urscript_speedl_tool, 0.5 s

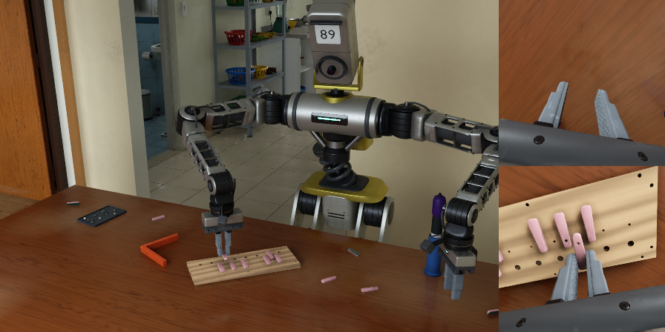R -91 778 1491, 0 100 0, -96 0 -28, 12. L 486 767 1243, -1 100 0, -6 0 100, 36. Base. Camera 829, -1 33 94, 100 2 0

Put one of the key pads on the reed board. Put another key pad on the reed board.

speedl(in_tool([0.000, 0.000, 0.000, 0.00, 0.00, 0.00]), a=5) # right
rq_move(232) # right
speedl(in_tool([-0.167, -0.046, 0.015, 0.00, 0.00, -0.44]), a=5) # left
rq_move(171) # left
set_base([0.000, 0.000, 0.000])
